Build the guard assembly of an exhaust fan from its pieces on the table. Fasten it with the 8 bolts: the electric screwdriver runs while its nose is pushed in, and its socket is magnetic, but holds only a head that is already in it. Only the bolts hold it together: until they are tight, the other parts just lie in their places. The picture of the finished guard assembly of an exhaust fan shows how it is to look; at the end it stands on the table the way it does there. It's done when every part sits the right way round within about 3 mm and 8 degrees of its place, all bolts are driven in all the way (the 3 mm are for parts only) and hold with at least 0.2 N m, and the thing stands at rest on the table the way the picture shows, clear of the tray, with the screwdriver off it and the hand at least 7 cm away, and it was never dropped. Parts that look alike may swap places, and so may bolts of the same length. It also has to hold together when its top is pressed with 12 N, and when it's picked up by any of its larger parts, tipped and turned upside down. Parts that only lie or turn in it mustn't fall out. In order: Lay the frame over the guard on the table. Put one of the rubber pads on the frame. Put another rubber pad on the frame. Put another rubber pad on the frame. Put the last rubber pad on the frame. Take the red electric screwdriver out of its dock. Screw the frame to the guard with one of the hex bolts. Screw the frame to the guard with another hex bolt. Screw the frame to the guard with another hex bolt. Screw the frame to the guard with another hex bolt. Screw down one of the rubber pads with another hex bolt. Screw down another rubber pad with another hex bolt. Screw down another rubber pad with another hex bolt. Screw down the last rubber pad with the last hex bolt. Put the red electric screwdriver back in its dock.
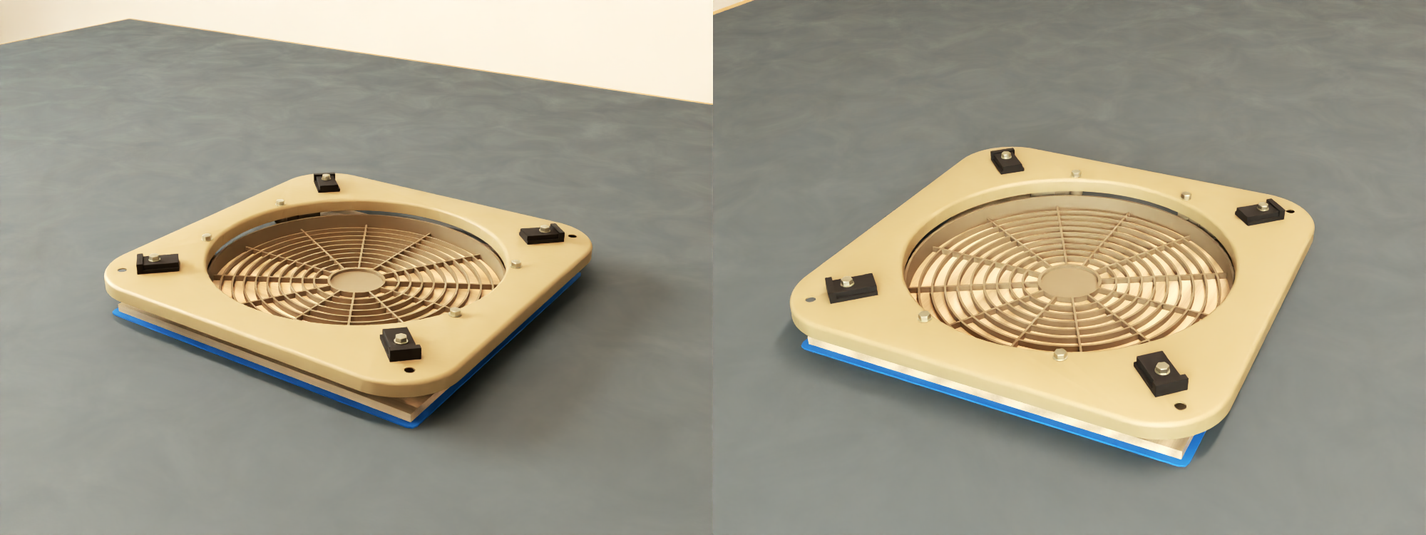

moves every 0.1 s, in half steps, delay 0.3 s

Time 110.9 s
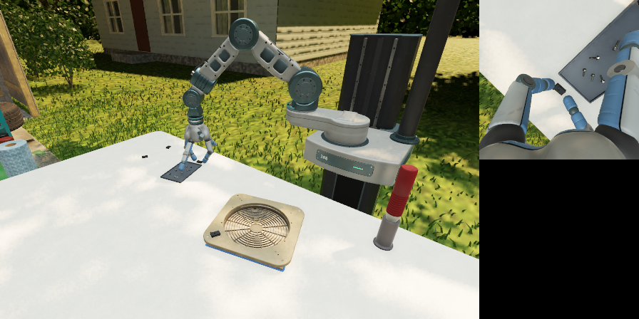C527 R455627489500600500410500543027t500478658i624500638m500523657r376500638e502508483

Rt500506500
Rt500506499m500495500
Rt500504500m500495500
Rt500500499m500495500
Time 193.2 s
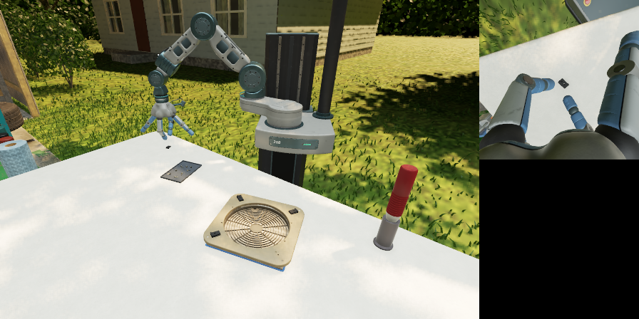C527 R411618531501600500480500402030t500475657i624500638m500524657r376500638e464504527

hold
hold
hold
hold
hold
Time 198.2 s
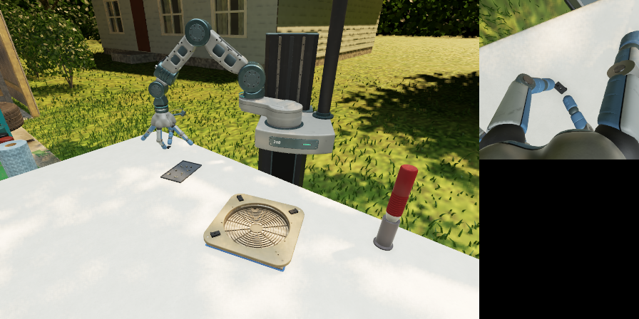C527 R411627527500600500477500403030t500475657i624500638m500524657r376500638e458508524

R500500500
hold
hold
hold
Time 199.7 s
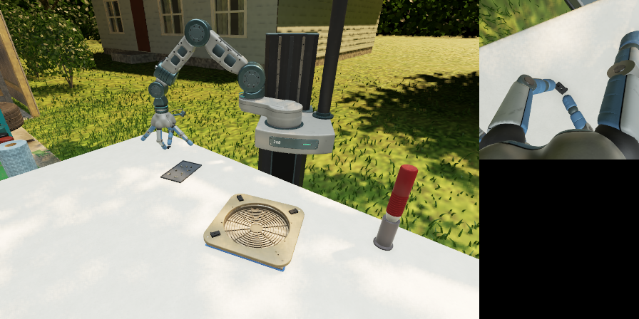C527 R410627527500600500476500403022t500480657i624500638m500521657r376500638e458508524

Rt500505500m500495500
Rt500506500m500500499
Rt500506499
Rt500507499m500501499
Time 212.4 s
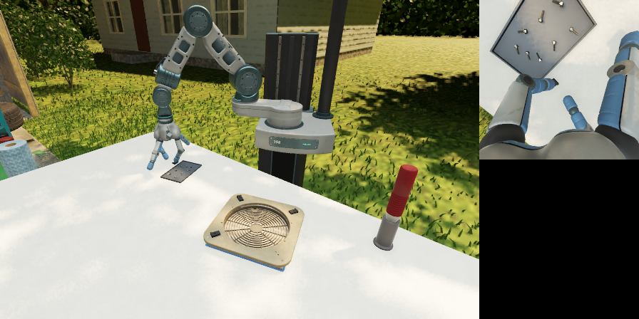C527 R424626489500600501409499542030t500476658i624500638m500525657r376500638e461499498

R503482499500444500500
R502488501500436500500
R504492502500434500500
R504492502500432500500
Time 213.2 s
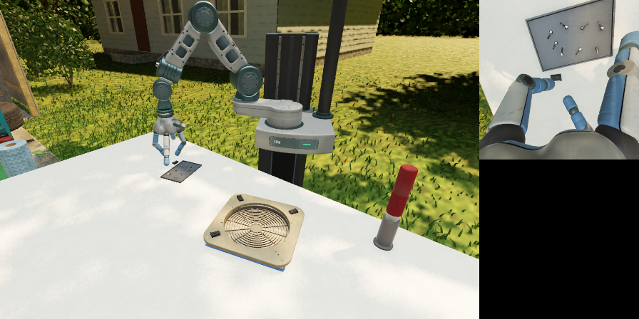C527 R425619489499600500403499476030t500476658i624500638m500525657r376500638e467496501

R503496499500434500500
R503496499500440500500
R503496499500448500500e508504511
R501498498500458500500
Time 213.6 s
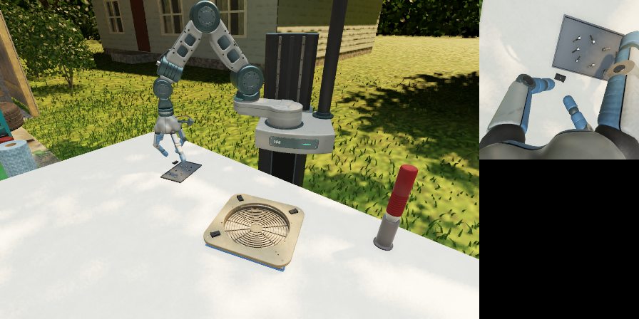C527 R426618489500600500426500433030t500476658i624500638m500525657r376500638e468495502

R502498501500470500500
R500500500500484500500
hold
R500500500
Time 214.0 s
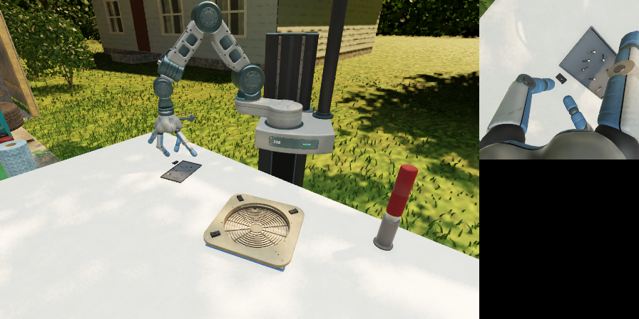C527 R427618489500600500454500411030t500476658i624500638m500525657r376500638e469496503

hold
hold
hold
hold
hold
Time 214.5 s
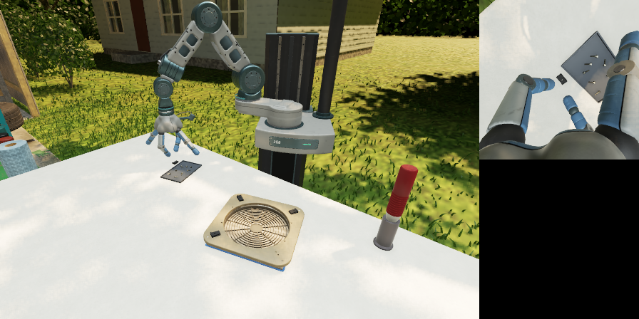C527 R427618489500600500458500409030t500476658i624500638m500525657r376500638e469496503

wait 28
R503510499500506500500
R508528498500514500500
R511540497500516500500
R506540497500512500500
R503528499
hold
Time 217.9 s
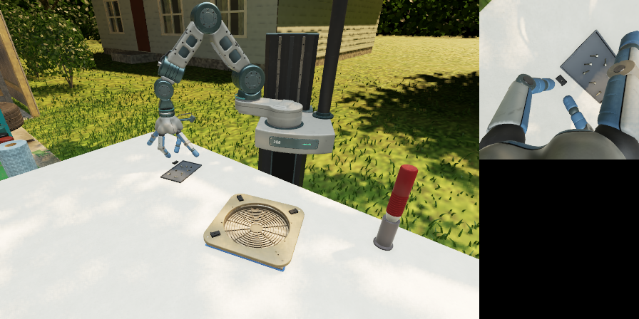C527 R427620488500600500454500411030t500476658i624500638m500525657r376500638e468497502

hold
hold
hold
hold
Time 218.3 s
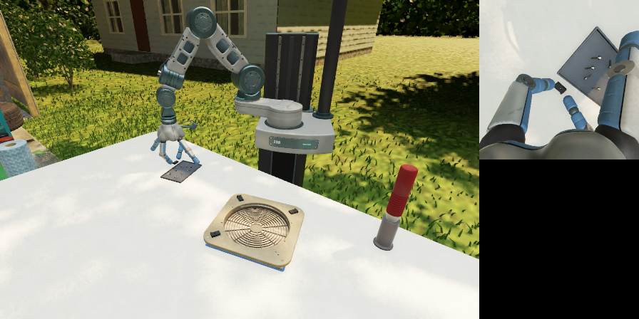C527 R428626488500600500449500414030t500476658i624500638m500525657r376500638e464500501

hold
R500502500
R500506500
R500508500
R500506500
R500506500
R500508500
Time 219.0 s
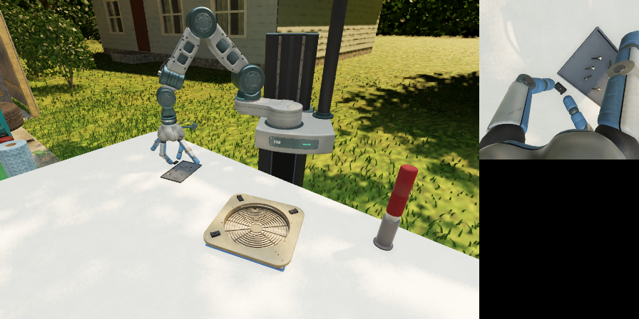C527 R428627488500600500449500414030t500476658i624500638m500525657r376500638e464500500

R500508500
R500500500t500499500
hold
hold
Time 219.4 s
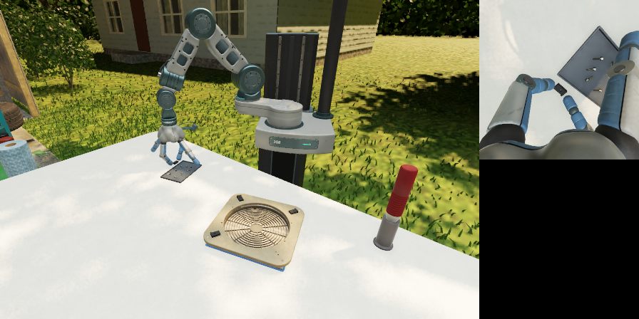C527 R428628488500600500449500414030t500476657i624500638m500525657r376500638e463501500

hold
hold
hold
hold
R501498498
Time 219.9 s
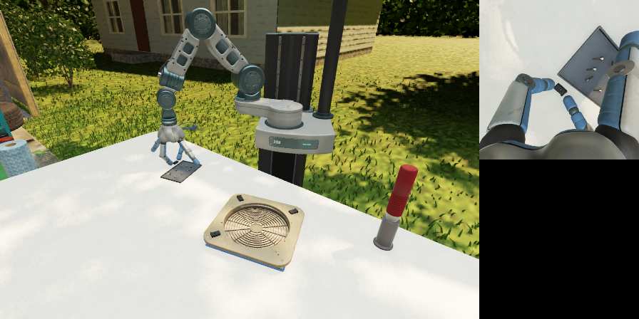C527 R428628488500600500449500414030t500476657i624500638m500525657r376500638e463501500

R501496498
Rt500504500m500496500
R500498500t500505500
Rm500495500
Rt500505500m500495500
Rt500505500m500495500
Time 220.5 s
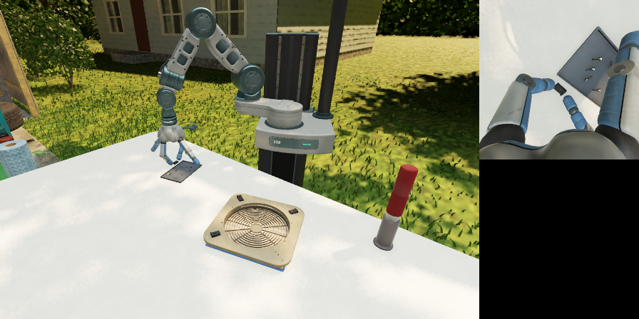C527 R428627488500600500449500414025t500478657i624500638m500522657r376500638e463500500

Rt500505500m500495500
Rt500505500m500495500
Rt500505500m500495500
Rt500505500m500501500
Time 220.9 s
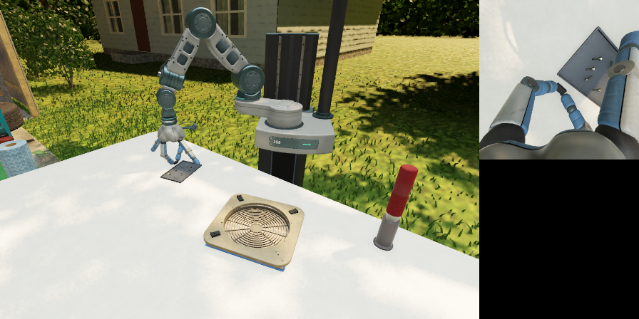C527 R428627488500600500449500414016t500483657i624500638m500518657r376500638e464500500

Rt500506499
Rt500506499m500501499
Rt500506499
Rt500504498i499500500m500492497r501500501
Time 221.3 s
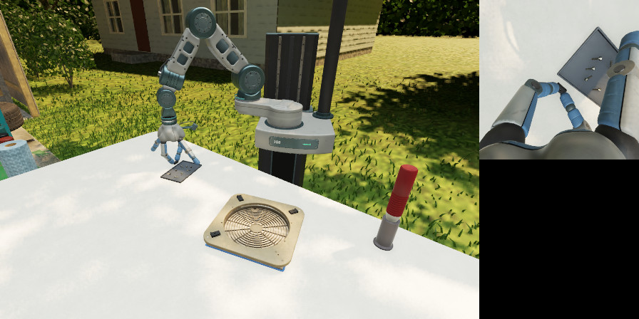C527 R428627488500600500449500414010t500488658i624500638m500517658r376500638e464500500

Rt500506496i497500503m500487495r504500504
Ri494500505m500486494r506500505
Rt500507495i493500506m500488494r507500506
Rt500508495i493500505m500487493r507500505
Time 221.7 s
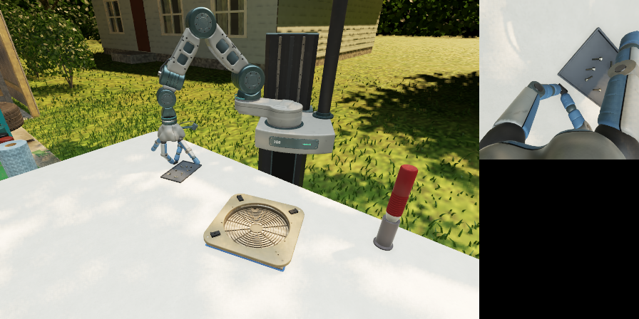C527 R428627488500600500449500414005t500491658i623500639m500515657r377500639e464500500

Rt500509495i493500505m500486493r507500505
Rt500510494i493500505m500485492r507500505
R500496500t500511494i493500505m500484491r507500505
R500490500t500512493i493500505m500483490r507500505
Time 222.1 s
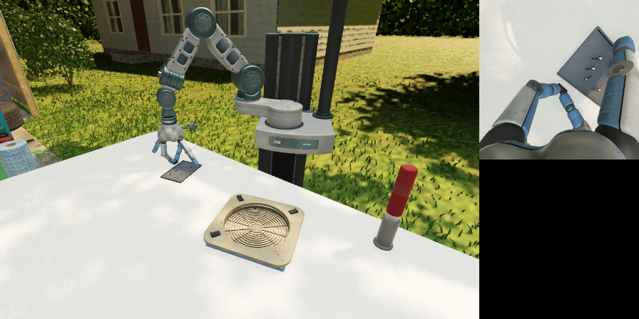C527 R428627488500600500449500414005t500490657i615500645m500514657r385500645e464500500

R500486500i493500504r507500504
R501486498i493500504r507500504
R501488498i493500504r507500504
R501490498i493500504r507500504
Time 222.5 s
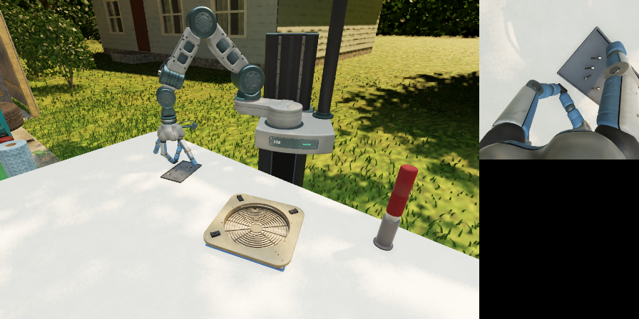C527 R428626488500600500449500414005t500490657i608500650m500514657r392500650e464500501

R500492500i494500503r506500503
hold
hold
hold
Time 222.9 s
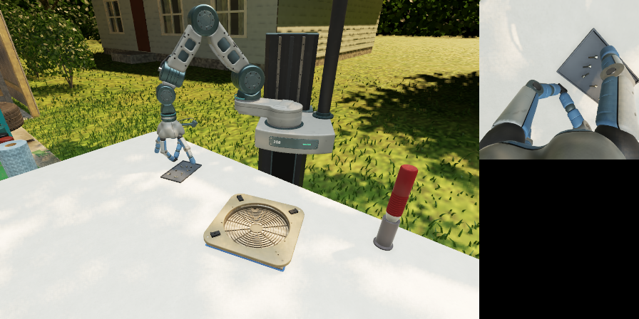C527 R428623488500600500449500414005t500490657i600500655m500514657r400500655e466498501

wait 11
R500488500
R501466498
R512450486500498500500
R531454460500492500500
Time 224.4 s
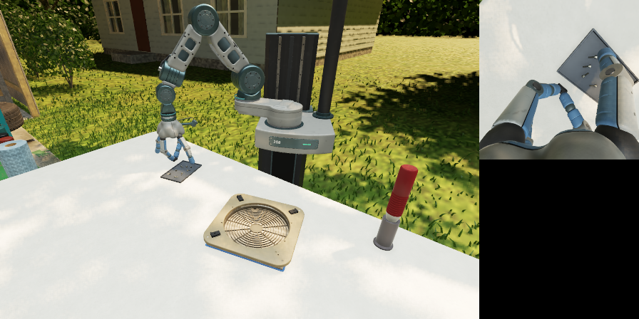C527 R428623488500600500449500414005t500490657i597500656m500514657r403500656e466498501

R546470434500486500500
R556486421501482498500
R559496418499482497500
R560500416498484499500
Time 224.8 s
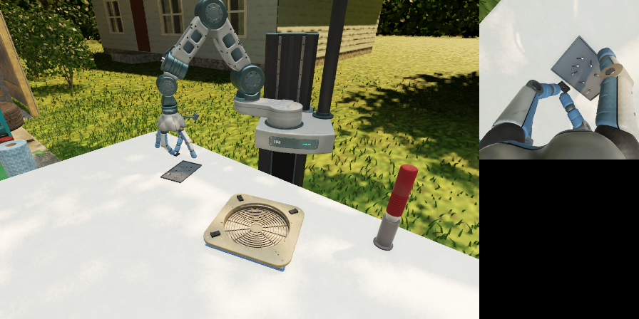C527 R434614480499600500453499411005t500490657i597500656m500514657r403500656e475492499

R559500414498484499500
R558502413498482499500
R559506414498482499500
R559506414498482499500
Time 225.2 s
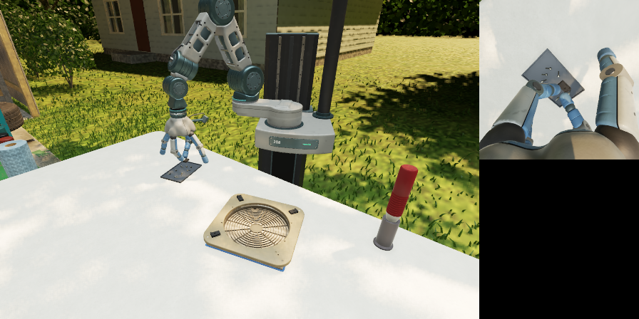C527 R446613463500600499464499407005t500490657i597500656m500514657r403500656e480490490

R559502414498482499500
R558500416498482499500e519504456
R558500417498482499500
R560502416498482499500
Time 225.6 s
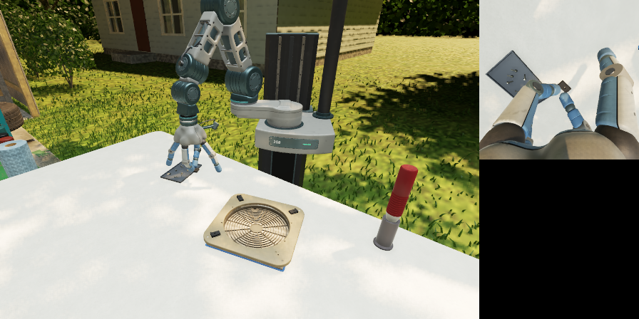C527 R458614445500600498477499403005t500490657i597500656m500514657r403500656e484490479

R560502412496482498500
R562504413496482500500
R563502416497482501500
R564498414497482501500
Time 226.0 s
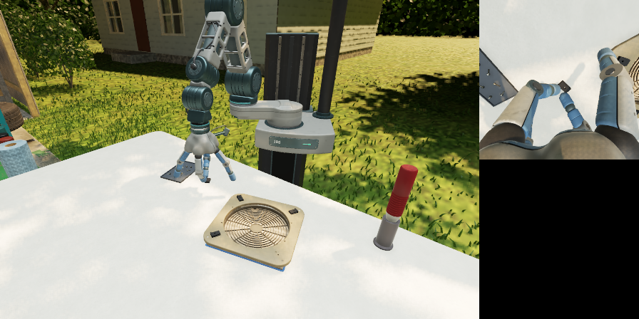C527 R471614427501600498490498401005t500490657i597500656m500514657r403500656e488491468

R562496413498484499500t500511494
R558498413498484499500
R558500413497482501500
R561500415497482501500
